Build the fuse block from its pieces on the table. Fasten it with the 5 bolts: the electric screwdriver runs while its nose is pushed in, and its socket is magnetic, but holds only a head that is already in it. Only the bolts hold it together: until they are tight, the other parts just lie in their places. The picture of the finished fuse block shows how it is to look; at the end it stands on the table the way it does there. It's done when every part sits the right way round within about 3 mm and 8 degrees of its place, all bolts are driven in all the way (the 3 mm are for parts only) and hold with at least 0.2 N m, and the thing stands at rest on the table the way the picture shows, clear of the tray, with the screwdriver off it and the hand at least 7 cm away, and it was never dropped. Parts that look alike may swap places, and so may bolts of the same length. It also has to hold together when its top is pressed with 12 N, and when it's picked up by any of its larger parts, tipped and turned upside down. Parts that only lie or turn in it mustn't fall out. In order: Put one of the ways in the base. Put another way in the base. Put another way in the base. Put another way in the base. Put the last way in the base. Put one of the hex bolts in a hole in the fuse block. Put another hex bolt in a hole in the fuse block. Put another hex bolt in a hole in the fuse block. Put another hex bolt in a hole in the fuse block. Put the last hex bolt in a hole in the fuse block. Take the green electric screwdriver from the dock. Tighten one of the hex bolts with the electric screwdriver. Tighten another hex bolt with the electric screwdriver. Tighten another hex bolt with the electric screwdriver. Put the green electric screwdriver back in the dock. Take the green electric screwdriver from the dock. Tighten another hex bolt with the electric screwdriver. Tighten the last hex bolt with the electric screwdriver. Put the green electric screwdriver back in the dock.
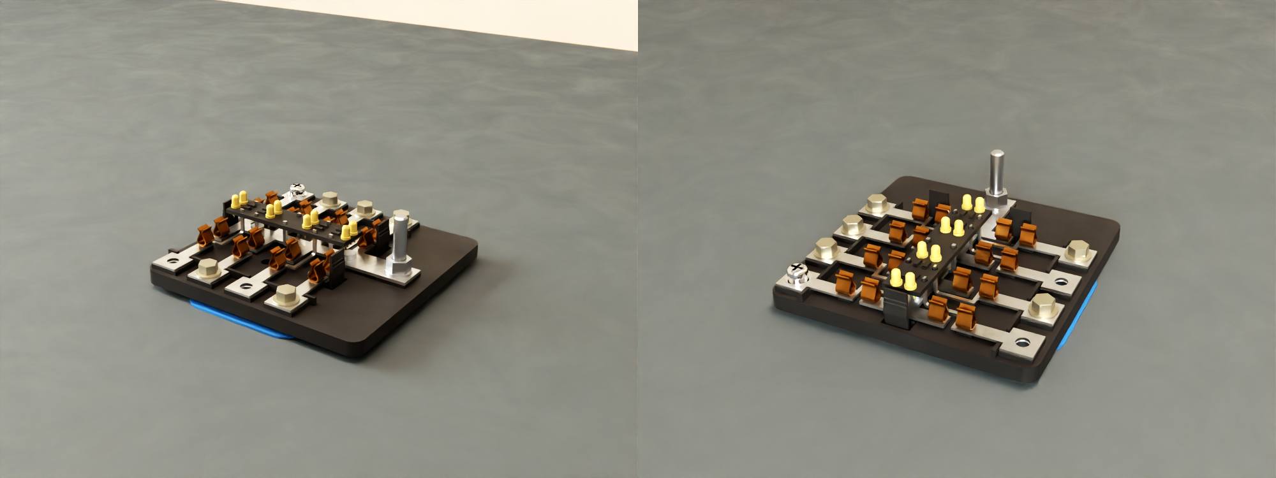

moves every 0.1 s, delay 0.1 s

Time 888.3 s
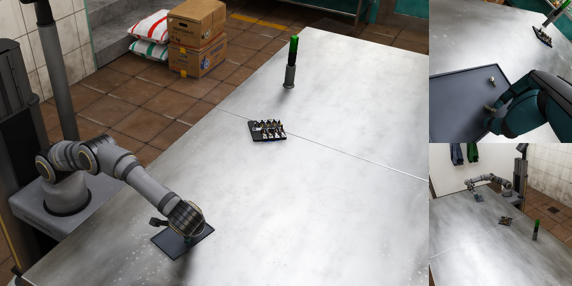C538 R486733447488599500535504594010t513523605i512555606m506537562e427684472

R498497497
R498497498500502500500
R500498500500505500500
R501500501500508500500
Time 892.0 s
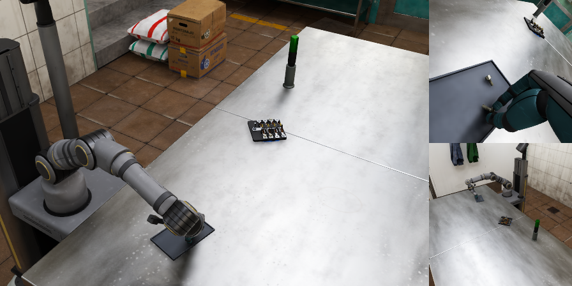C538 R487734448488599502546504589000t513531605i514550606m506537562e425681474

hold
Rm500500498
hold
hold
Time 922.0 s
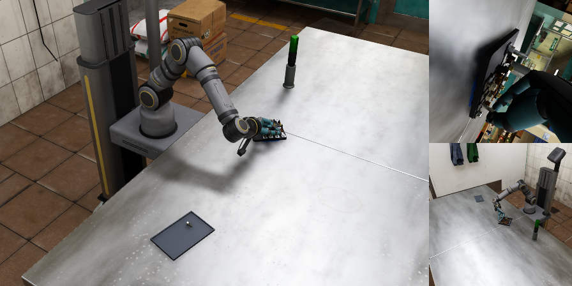C538 R554728562590543511488500599000t513531605i513549605m506537560e477666585

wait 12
Rt499502500
hold
hold
Rt500502499
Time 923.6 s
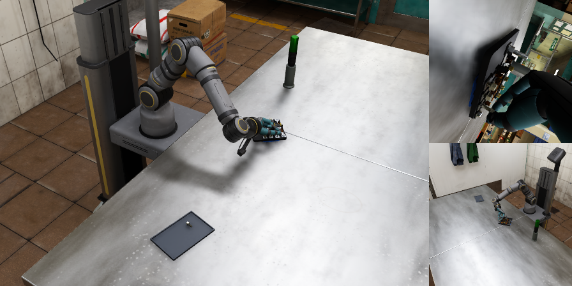C538 R554728562590543511488500599000t512531605i513549605m506537560e477666585

hold
hold
hold
hold
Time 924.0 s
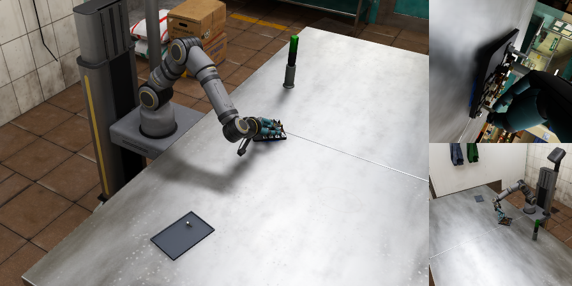C538 R554728562590543511488500599000t512531604i513549605m506537560e477666585

Rt501502500
hold
hold
hold
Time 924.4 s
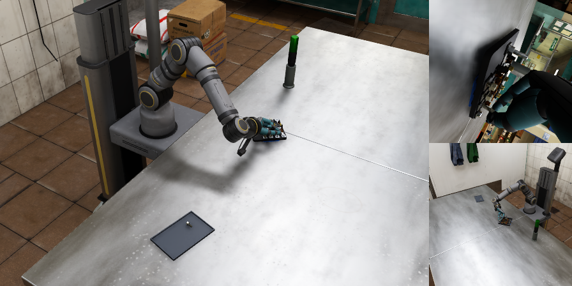C538 R554728562590543511488500599000t513531605i513549605m506537560e477666585

hold
Rt500502499
hold
hold
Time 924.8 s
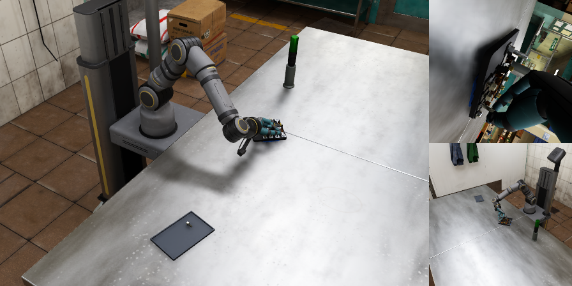C538 R554728562590543511488500599000t513531605i513549605m506537560e477666585

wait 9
R500499500
hold
hold
R500499500
hold
hold
hold
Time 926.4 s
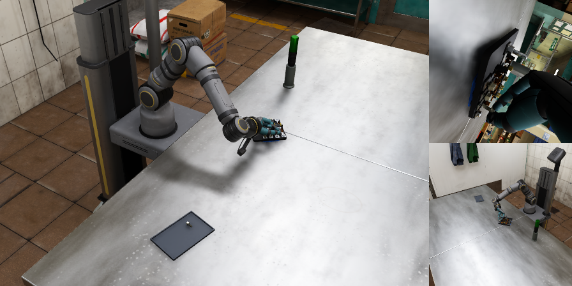C538 R554728562590543511488500599000t513531604i513549605m506537560e477666585

hold
hold
hold
hold
hold
hold
hold
hold
hold
hold
hold
hold
hold
hold
hold
hold
hold
hold
hold
hold
hold
hold
hold
hold
R500500499
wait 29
R500503499
R500506499
R501506500
R501504500
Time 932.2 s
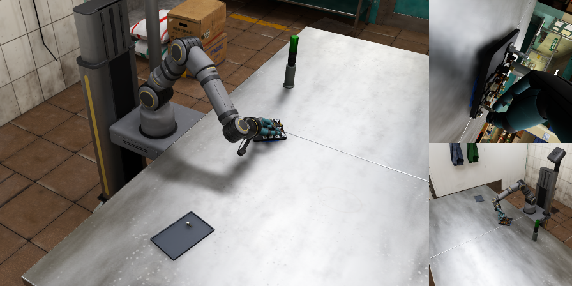C538 R554729562590543511488500599000t513531604i513549605m506537560e477667585

R501503500
R500502500
hold
hold
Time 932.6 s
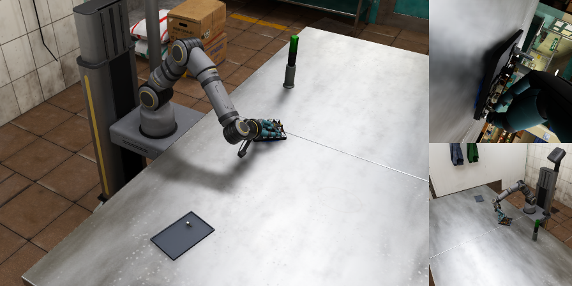C538 R554730562590543511488500599000t513531604i513549605m506537560e478667584

R500500500
hold
hold
hold
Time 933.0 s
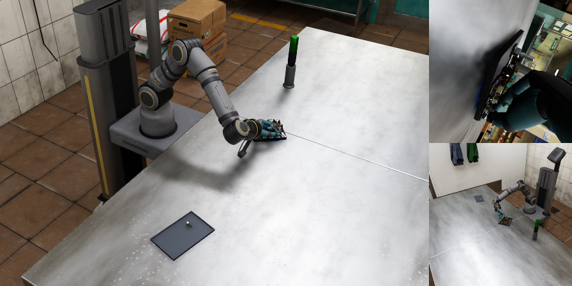C538 R554731562590543511488500599000t513532604i513549605m506537560e478667585

hold
hold
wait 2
Rt500499500i500501500
hold
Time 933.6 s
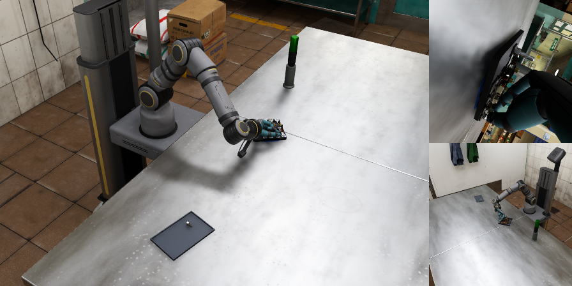C538 R554731562590543511488500599000t513532604i513549605m506537560e478667584

hold
hold
Ri500499500
Rt500498500m500500501
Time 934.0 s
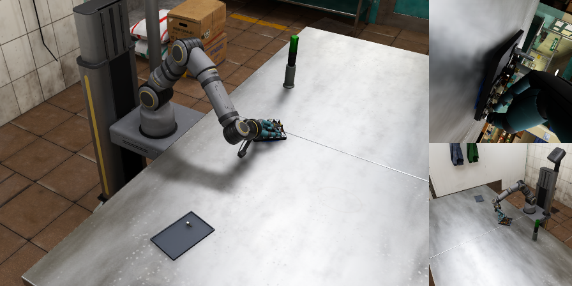C538 R554731562590543511488500599000t512531604i513549605m506537560e478667584

Ri500500501
Rt500498500i500501500
Ri500501500m500500501
hold
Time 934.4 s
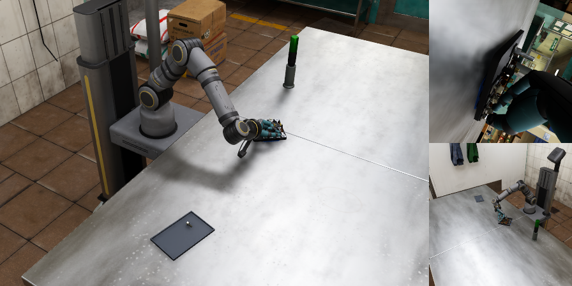C538 R554731562590543511488500599001t512530604i513549605m506537561e478667584

hold
hold
hold
hold
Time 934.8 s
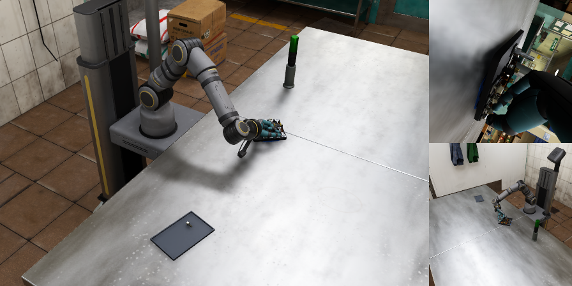C538 R554731562590543511488500599001t512529604i513550605m506537562e478667584

hold
hold
hold
hold
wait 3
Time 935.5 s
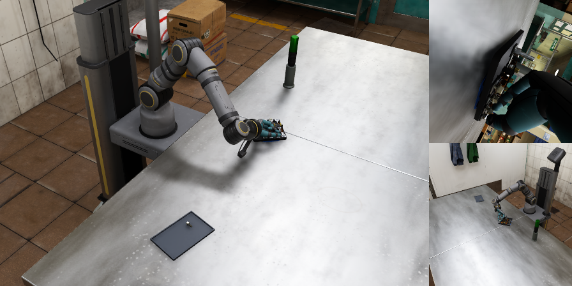C538 R554731562590543511488500599001t512529604i513550605m506537562e478667584

hold
hold
hold
hold
hold
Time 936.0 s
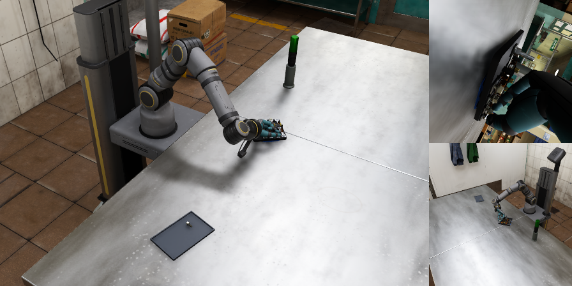C538 R554731562590543511488500599001t512529604i513550605m506537562e478667584

hold
hold
hold
hold
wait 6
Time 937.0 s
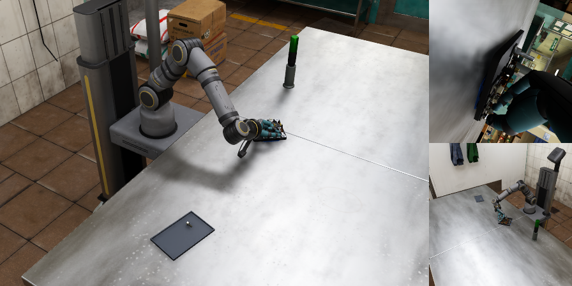C538 R554731562590543511488500599001t512529604i513550605m506537562e478667584

hold
hold
hold
hold
hold
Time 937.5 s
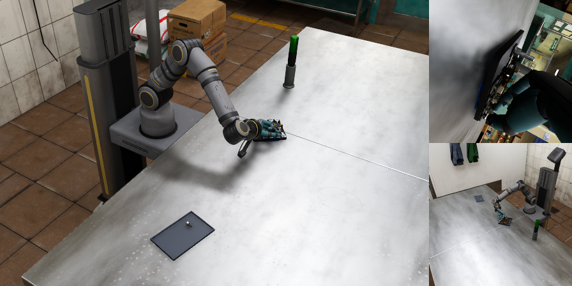C538 R554731562590543511488500599001t512529604i513550605m506537562e478667584

hold
hold
hold
hold
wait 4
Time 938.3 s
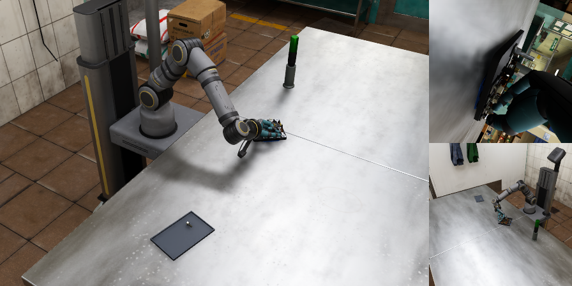C538 R554731562590543511488500599001t512529604i513550605m506537562e478667584

hold
hold
hold
hold
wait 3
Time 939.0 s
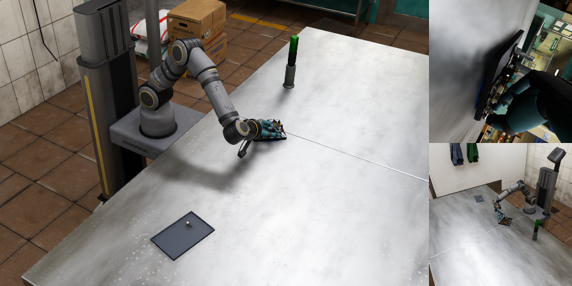C538 R554731562590543511488500599001t512529604i513550605m506537562e478667584

hold
hold
hold
hold
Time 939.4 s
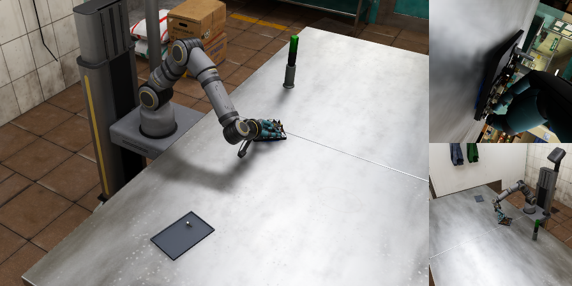C538 R554731562590543511488500599001t512529604i513550605m506537562e478667584

hold
hold
hold
hold
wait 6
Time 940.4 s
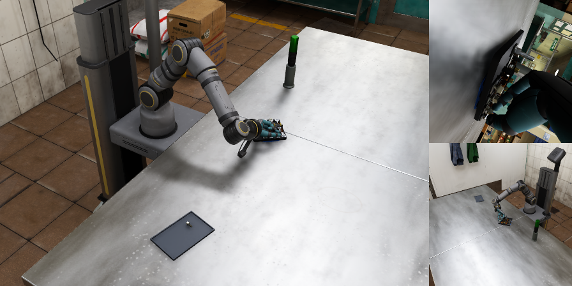C538 R554731562590543511488500599001t512529604i513550605m506537562e478667584

hold
hold
hold
hold
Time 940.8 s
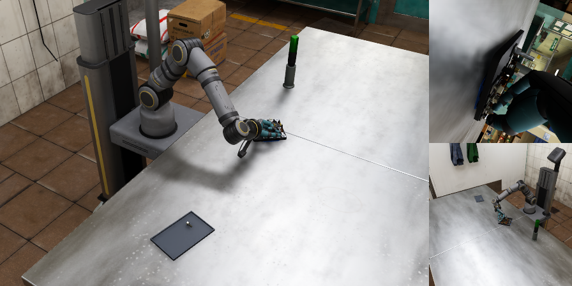C538 R554731562590543511488500599001t512529604i513550605m506537562e478667584

hold
hold
hold
hold
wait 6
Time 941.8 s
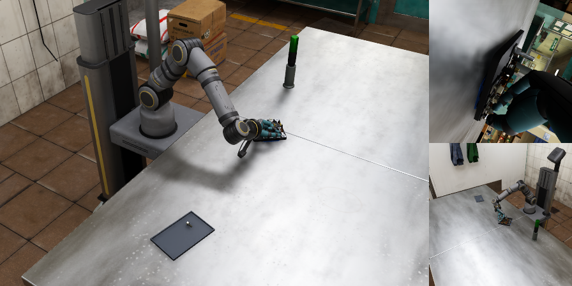C538 R554731562590543511488500599001t512529604i513550605m506537562e478667584

hold
hold
R499498499
R496492499
R494483499
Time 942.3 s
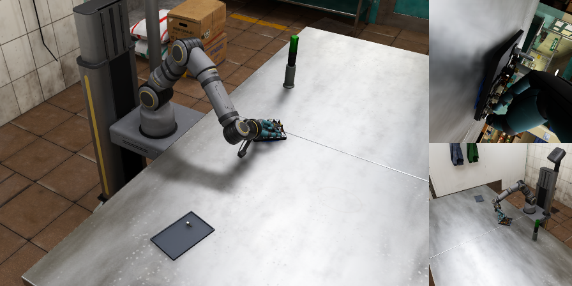C538 R554730562590543511488500599001t512529604i513550605m506537562e478667585

R493472499
R491467493497498500500t500494500i499505500
R484472480488494500500
R475481466478488501500
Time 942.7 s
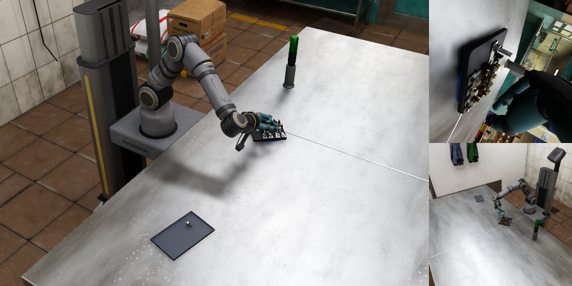C538 R551721560590543511486504599007t512526604i513553605m506537562e473664586

R468490454469484501500
R464495448465481501500
R461498444464479501500
R460499444464478502500
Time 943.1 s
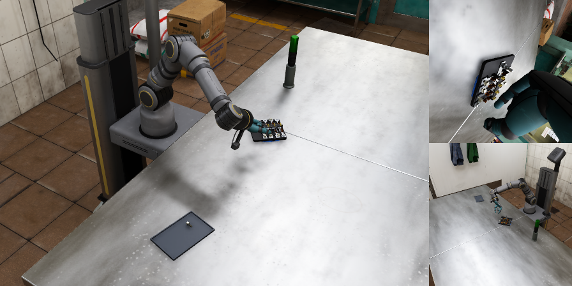C538 R540719545587547512468538587010t512523604i513555605m506537562e472665584

R460500444464477503500
R460499444465476504500
R460499444466474505500
R460498444467473506500
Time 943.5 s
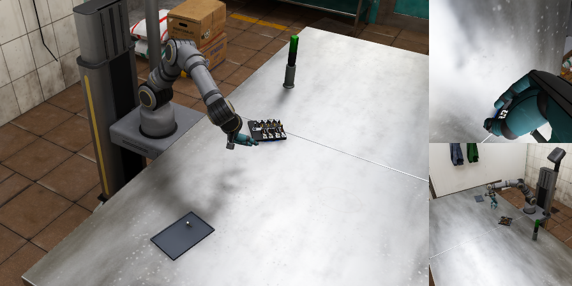C538 R528719529583554514450563559010t512523604i513555605m506537562e473666580

R460498444468473508500
R461498444469472509500
R461499444470472511500
R462499444471471513500
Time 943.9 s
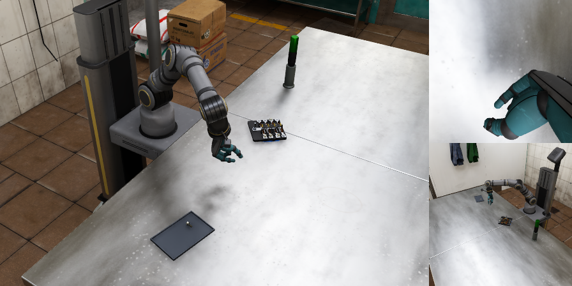C538 R515719510574566517432572516010t512523604i513555605m506537562e473669576

R463500445472471515500
R462501445473471517500
R463503446475471518500e504511490
R463506446476472520500
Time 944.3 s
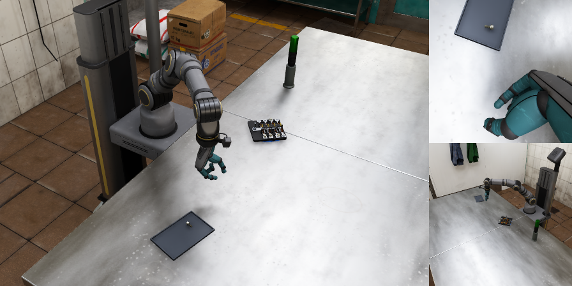C538 R500719490553583515423555467010t512523604i513555605m506537562e473673570

R464508446478472522500
R465510447479474523500
R467512451481475523500
R471513457483478521500
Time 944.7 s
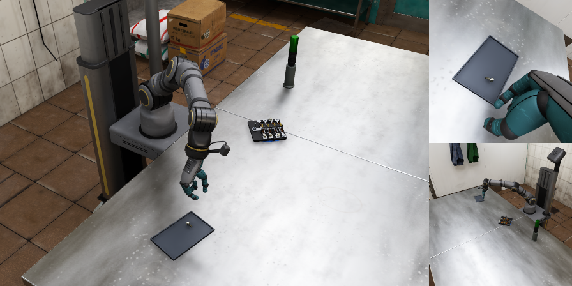C538 R489722474531595507427529438010t512523604i513555605m506537562e474676567

R478514466487483517500
R485515476490488512500
R492515486
R496514494497497503500
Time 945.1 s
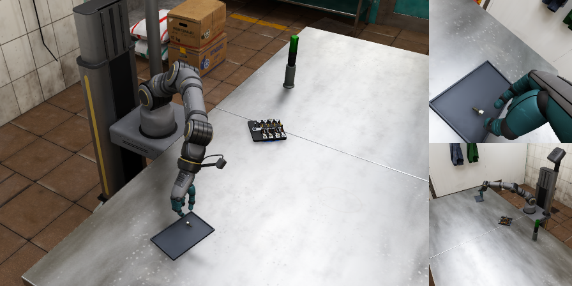C538 R481726463513599498437506423010t512523604i513555605m506537562e475679564

hold
R500504499
hold
hold
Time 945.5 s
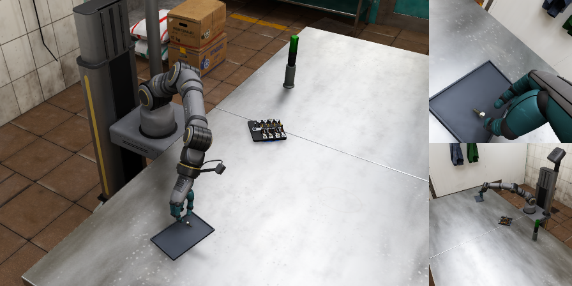C538 R481729462511599496438504421010t512523604i513555605m506537562e476680564

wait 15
R501501500
R503502500
R504503501500501500500
R505504501
R504504501500502500500
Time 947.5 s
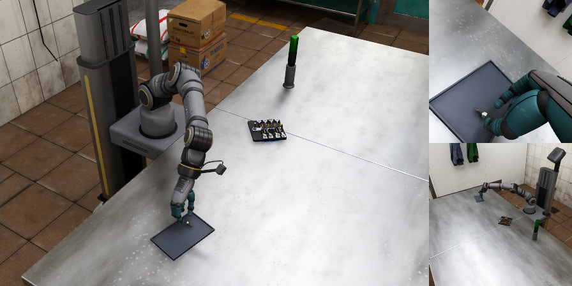C538 R482730462512599496438504422010t512523604i513555605m506537562e476680564

R504505501
R503505500
R502506500
R501506500
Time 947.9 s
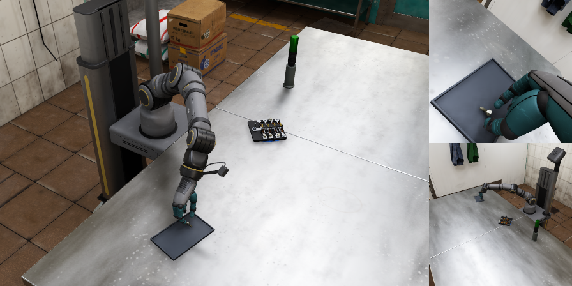C538 R483731462512599496437504423010t512523604i513555605m506537562e477681564

R501506500
hold
hold
R501500501
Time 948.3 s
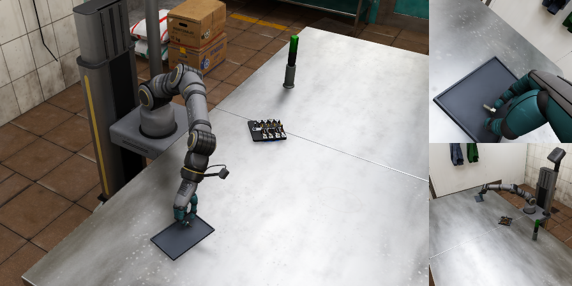C538 R483733462512599496437504423010t512523604i513555605m506537562e477681564

R502498502
R503497503
R503497503
R501498501500503500500
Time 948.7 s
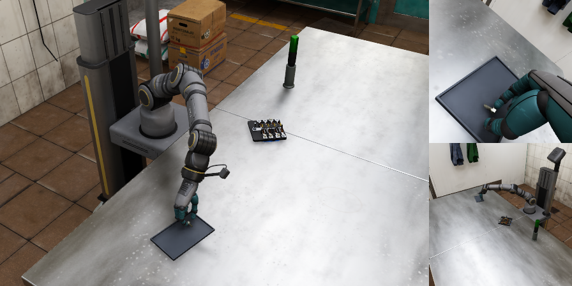C538 R484733463512599496437504423010t512523604i513555605m506537562e478681565

R499499499500506500500
R497501498500508501500
R496502497500509501500
R496502498500507500500
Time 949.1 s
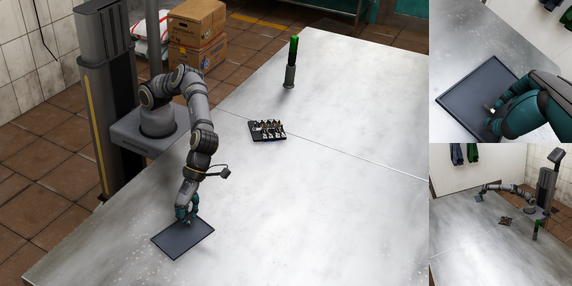C538 R484733463511599495432504427010t512523604i513555605m506537562e478683564

R498503498500505500500
R499503500
R500503500
R500502500
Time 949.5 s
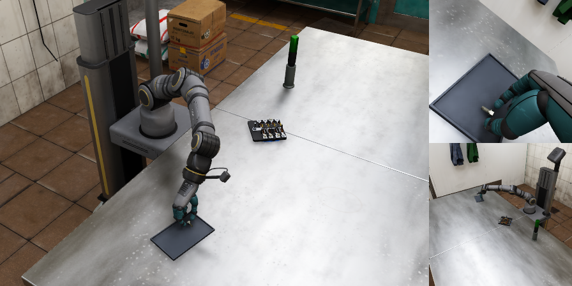C538 R483734462511599495428504431010t512523604i513555605m506537562e479684563

hold
hold
hold
hold
Ri500501500
hold
hold
Ri500501501
hold
hold
hold
Ri500502500
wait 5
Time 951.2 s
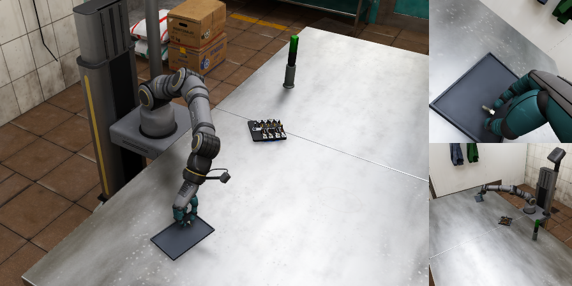C538 R483734462510599495428504431010t512523604i512555605m506537562e479684563

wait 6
Ri499502500
hold
hold
hold
hold
hold
Ri500501501
hold
R500500500
hold
hold
Rt500503500i500495500
Rt501504501i501493500
Rt501504500i501492499
Rt500504500i501492499
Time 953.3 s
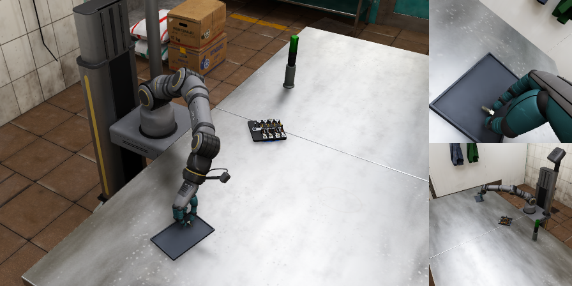C538 R483734462510599495428504431004t513526605i513550606m506537562e479684563

Rt500505500i501493500
hold
Rt500502499i500498499
Rm500500499
